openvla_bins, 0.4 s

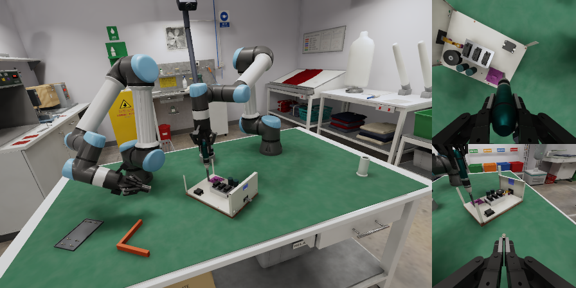R -298 185 859, 91 32 26, 12 40 -91, 2. L -54 18 991, 8 92 38, -96 -3 28, 30. Camera 1360, -8 -92 -38

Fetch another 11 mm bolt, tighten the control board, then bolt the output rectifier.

157 127 133 126 133 111 0 128 129 128 128 128 128 59
